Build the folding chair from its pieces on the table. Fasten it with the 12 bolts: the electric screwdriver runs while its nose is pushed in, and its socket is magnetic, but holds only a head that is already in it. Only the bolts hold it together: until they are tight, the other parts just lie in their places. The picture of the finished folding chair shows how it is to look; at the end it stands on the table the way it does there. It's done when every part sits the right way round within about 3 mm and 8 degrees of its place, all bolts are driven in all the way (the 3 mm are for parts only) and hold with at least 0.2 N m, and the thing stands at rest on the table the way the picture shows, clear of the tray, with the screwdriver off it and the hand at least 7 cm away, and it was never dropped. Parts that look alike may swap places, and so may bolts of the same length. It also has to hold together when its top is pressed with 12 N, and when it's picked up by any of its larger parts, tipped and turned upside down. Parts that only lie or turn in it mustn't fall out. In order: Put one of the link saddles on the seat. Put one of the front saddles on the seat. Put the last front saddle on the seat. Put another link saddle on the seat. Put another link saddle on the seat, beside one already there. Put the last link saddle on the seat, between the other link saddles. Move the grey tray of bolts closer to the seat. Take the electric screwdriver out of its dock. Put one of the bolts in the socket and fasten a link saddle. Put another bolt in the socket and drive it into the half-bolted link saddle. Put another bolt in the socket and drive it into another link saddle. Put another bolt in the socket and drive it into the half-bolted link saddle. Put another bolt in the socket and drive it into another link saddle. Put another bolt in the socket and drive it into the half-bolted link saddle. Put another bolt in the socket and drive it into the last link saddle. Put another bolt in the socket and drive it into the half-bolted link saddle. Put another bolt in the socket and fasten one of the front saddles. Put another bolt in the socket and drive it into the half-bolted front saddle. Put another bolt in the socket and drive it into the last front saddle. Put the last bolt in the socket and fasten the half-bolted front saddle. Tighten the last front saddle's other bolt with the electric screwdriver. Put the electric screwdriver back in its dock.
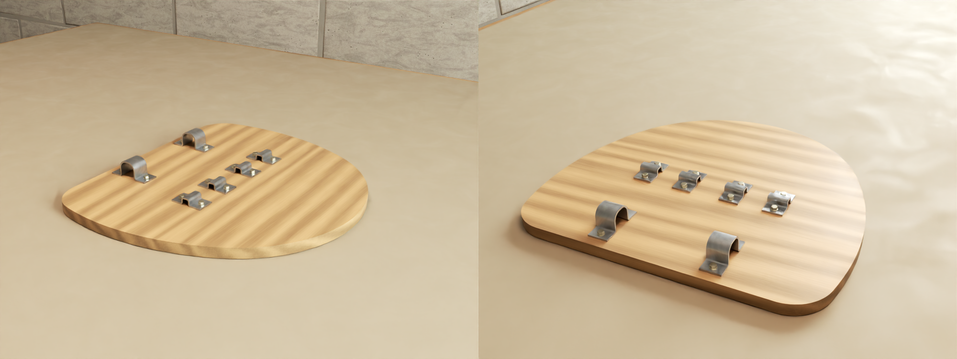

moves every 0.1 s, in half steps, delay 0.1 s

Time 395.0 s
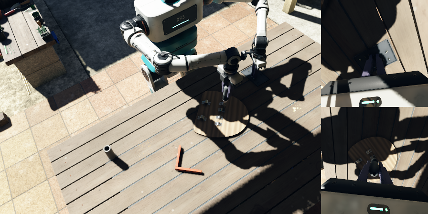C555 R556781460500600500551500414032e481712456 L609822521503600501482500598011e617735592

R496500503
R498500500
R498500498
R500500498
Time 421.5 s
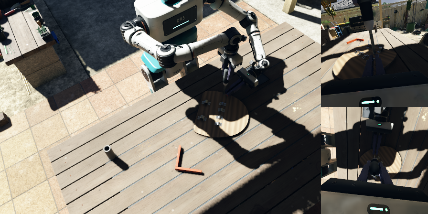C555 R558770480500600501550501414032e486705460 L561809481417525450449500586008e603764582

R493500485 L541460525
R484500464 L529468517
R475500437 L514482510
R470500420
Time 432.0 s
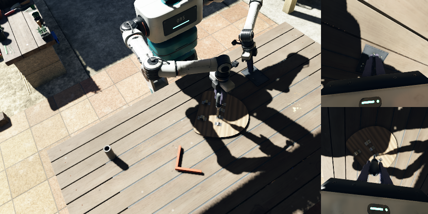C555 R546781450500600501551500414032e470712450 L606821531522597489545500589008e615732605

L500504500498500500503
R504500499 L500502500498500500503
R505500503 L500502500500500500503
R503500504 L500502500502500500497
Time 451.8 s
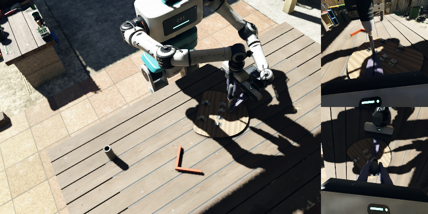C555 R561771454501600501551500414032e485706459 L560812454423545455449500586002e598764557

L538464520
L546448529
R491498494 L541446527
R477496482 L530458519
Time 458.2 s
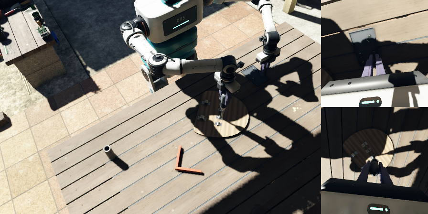C555 R551780447501600501550500414032e476711453 L621816518501600497589500545010e617733594

R503498504
hold
hold
R500500500
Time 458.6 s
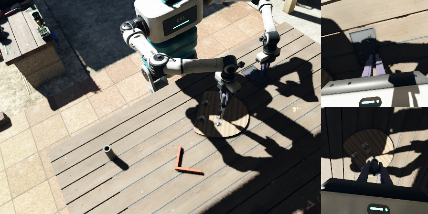C555 R552780448500600501550501414032e477711453 L621816518501600497589500545010e617733594

hold
hold
hold
hold
hold
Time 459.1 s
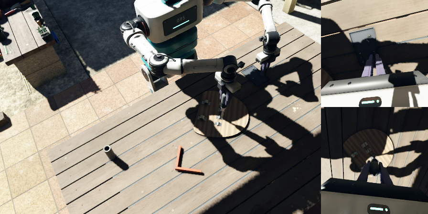C555 R552780448500600501550500414032e477711453 L621816518501600497589500545010e617733594

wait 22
L500504502
R500500498 L499516504500496500500
R497502496 L499524506500492500500
R497504496 L499522504
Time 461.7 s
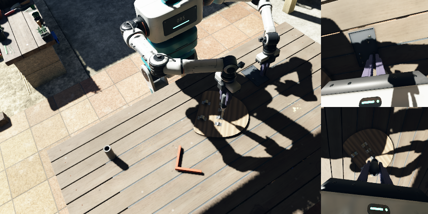C555 R552781447500600501550500414032e477711453 L621819519501600497588500548010e617734594

R500502500 L500516502
L500512500
R502502502 L500510498
R503502504
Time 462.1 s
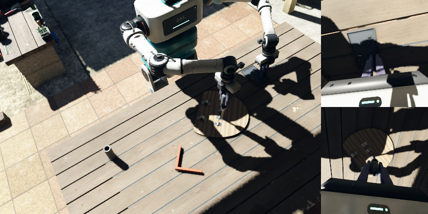C555 R551781447500600500550500414032e477711453 L621821519502600497587500548010e617735594

R503502506 L500508498500500500503
R501502504 L500508498500500500503
R498500500 L500508498498500500497
R496500499
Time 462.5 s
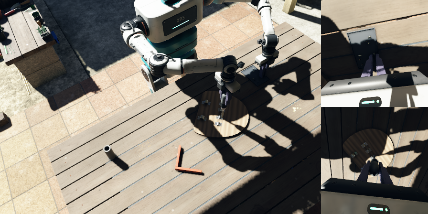C555 R552781448501600500551500414032e477711453 L621821519502600497587500549012e617735594

L502508500500500500488
R500500498
R501500496
hold
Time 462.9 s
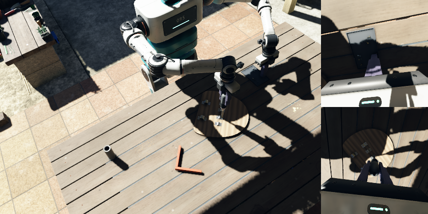C555 R551781447501600501551500414032e476711453 L622821519502600498587499549000e617735594

R500498500500500500500 L500500500500500500500
hold
L500502500
hold
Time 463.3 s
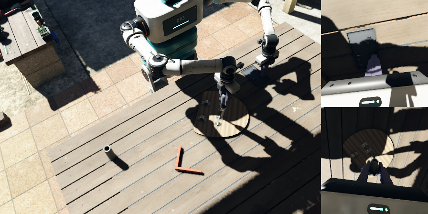C555 R551781447501600501551500414032e476711453 L622821519503600498587499549000e617735593

hold
hold
hold
L500502500
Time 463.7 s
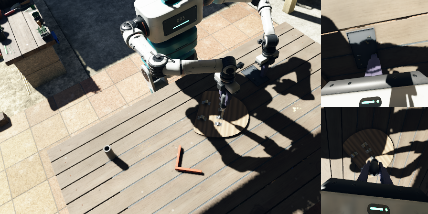C555 R551781447501600501551500414032e476711453 L622821519503600498587499549000e617735594

hold
hold
hold
hold
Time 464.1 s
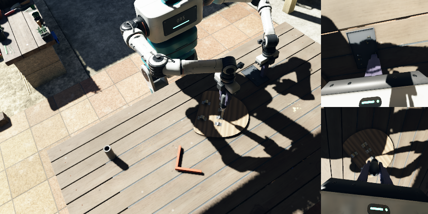C555 R551781447501600501551500414032e476711453 L622821519502600498587499549000e617735594

hold
hold
hold
hold
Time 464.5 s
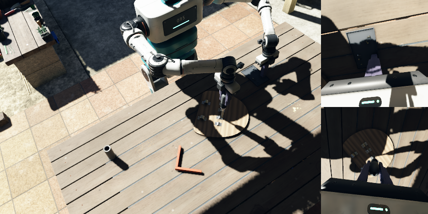C555 R551781447501600501551500414032e476711453 L622821519503600498587499549000e617735594

hold
hold
hold
hold
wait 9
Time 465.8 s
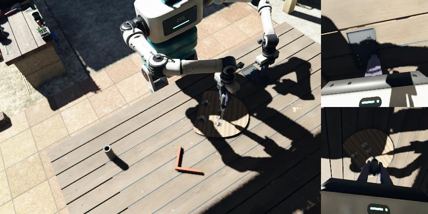C555 R551781447501600501551500414032e476711453 L622821519503600498587499549000e617735594

hold
hold
hold
hold
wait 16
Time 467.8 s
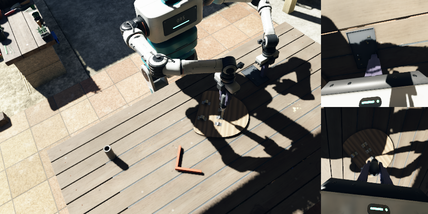C555 R551781447501600501551500414032e476711453 L622821519503600498587499549000e617735594

hold
hold
hold
hold
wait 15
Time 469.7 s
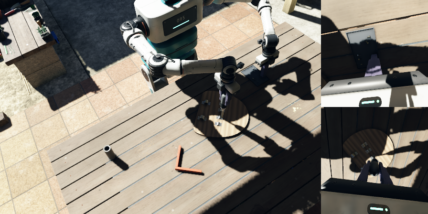C555 R551781447501600501551500414032e476711453 L622821519503600498587499549000e617735594

hold
hold
hold
hold
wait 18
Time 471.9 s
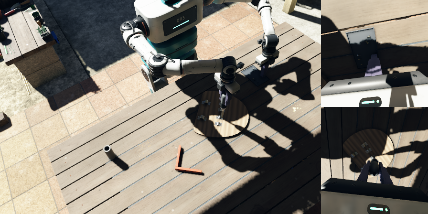C555 R551781447501600501551500414032e476711453 L622821519503600498587499549000e617735594

hold
L498498500500500500514
R502500502498500502500 L498484498498500502506
R502502502 L497472496498500502511
L494470491
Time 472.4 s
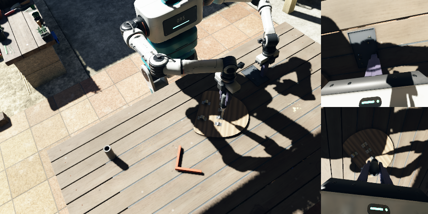C555 R552781448500600501551500414032e477711453 L621819519502600497587500549003e617735594

R500502498 L492476489
L495488493
L497498496
hold
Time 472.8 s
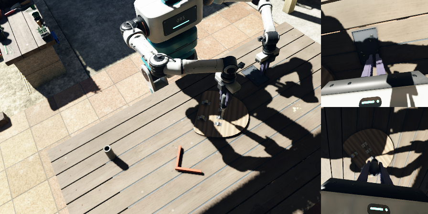C555 R552781447500600501550501414032e477711453 L620815518502600497587500549011e617734593

L500500500
hold
hold
hold
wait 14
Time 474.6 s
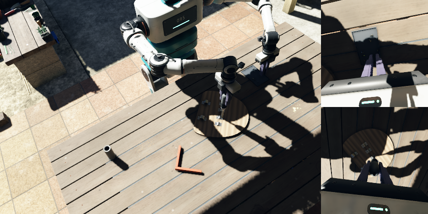C555 R552781448500600501551501414032e477711453 L620815518502600497587500549011e617734593

hold
hold
hold
hold
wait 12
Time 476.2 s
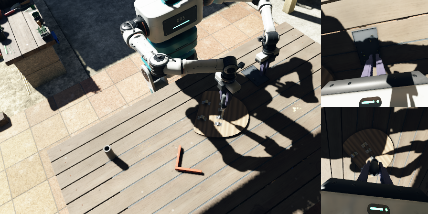C555 R552781448500600501551501414032e477711453 L620815518501600497587500549011e617734593

hold
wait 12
L500500500498498500500
L500500498498478500500
L499500494498454498500
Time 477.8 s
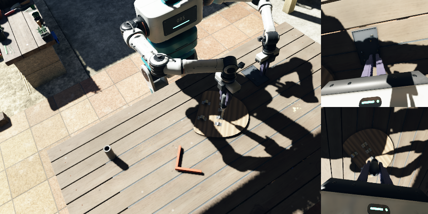C555 R552781447500600501551501414032e477711453 L620815518501600497587500549011e617734594

L499500492500428498500
L497500492500408498500
L497500494497398496500
L497500494497396494500
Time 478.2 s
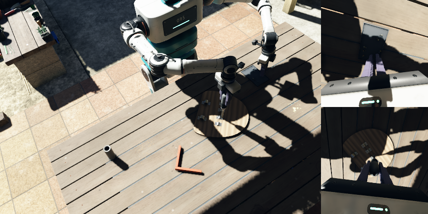C555 R552781448500600501551501414032e477711453 L620815516504600497552500585011e617735592

L497502494499394496500
L495502493502394498500
L495502493501394496500
L495500495501396496500
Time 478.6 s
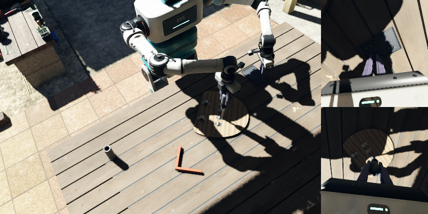C555 R552781448500600501551501414032e477711453 L619815515508600502476500597011e616738588

L493500495502396498500
L493500495504394497500
L493502497504394497500
L493500495504396497500
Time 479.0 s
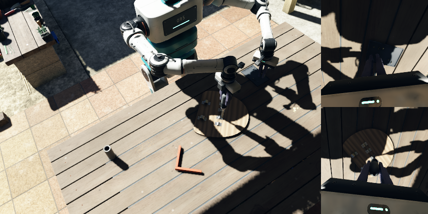C555 R552781448500600501551501414032e477711453 L617815514506599510414500551011e615742582

L491500495504396499500
L491500494504394501500
L490502492504394501500
L490502492504396501500
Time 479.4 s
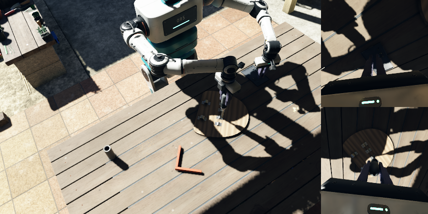C555 R552781448500600501551501414032e477711453 L615815513496599514404500474011e614745578

L488500490502396502500
L490500488502396502500e500502514
L494500489503394504500
L494500487501394504500
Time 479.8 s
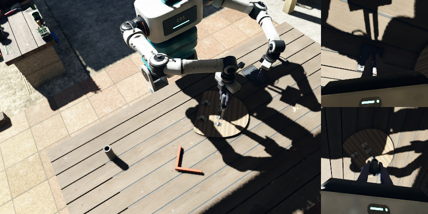C555 R552781448500600501551501414032e477711453 L613816511485598509451500413011e613747579

L494500487501396504500
L496500487501396504500
L496500487499394504500
L498500486496394503500
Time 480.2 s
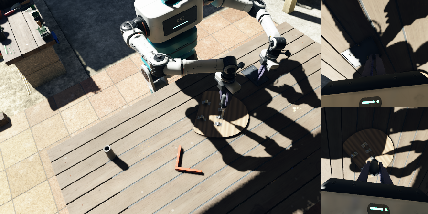C555 R552781448500600501551501414032e477711453 L612815508480598495528500404011e613748586

L498500488498398502500
L498498488498404502500
L498500490496422503500
L501500494496444503500
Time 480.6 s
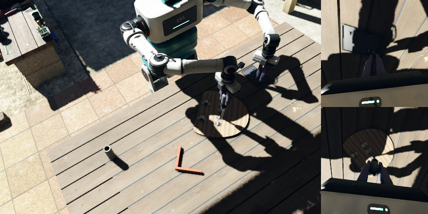C555 R552781448500600501551501414032e477711453 L611815505489597480587500450011e612748593

L501502496498470502500
hold
hold
hold
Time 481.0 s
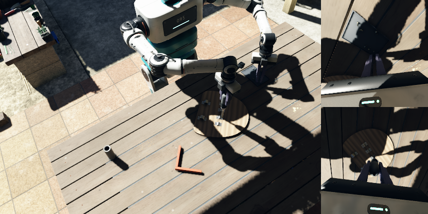C555 R552781448500600501551501414032e477711453 L612815504493597476597500475011e612748595

hold
hold
hold
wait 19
L498504502490498502500
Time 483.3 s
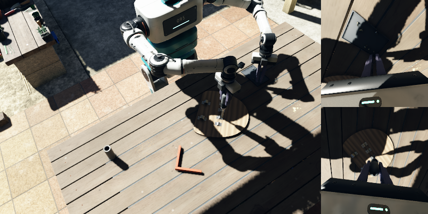C555 R552781448500600501551501414032e477711453 L611815504493597476597500474011e612748595

L498510502479498506500
R500502500 L501512504471498507500
L501512504467498508500
L501512504475500506500
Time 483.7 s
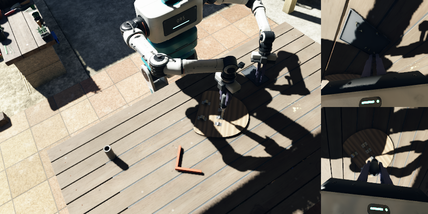C555 R552781448500600501551501414032e477711453 L611817505490591460597500476011e611745604

L503510504484500503500
L502512500
L500514500
L500512500
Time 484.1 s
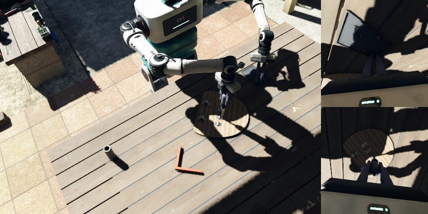C555 R552781448500600501551501414032e477711453 L612820505488586451597500476011e610742610

hold
L500502500
L500502500500500500503
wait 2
L500502500500500500497
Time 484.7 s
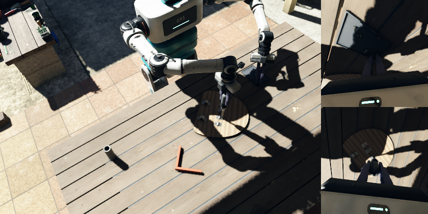C555 R552781448500600501551500414032e477711453 L612821505488586451597500476011e610742610

hold
hold
hold
hold
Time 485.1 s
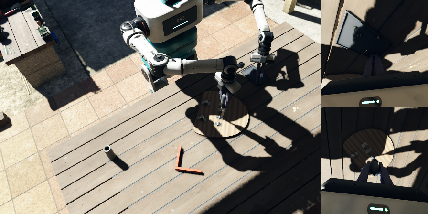C555 R552781448500600501551500414032e477711453 L612821505488586451597500476007e610742610

L500502500500500502497
hold
hold
hold
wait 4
